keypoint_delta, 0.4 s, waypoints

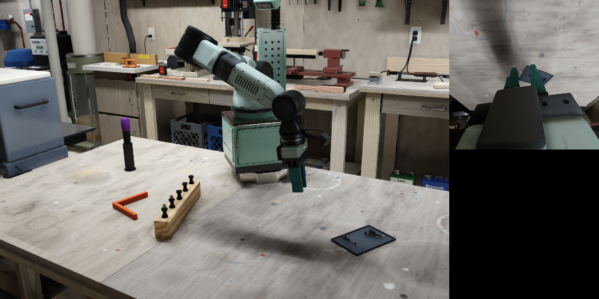R 188 473 1123, 13 99 -5, 39 0 92, 27. Camera 627, -1 31 95, 100 3 0

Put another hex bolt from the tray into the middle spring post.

R538533521534477450560477433
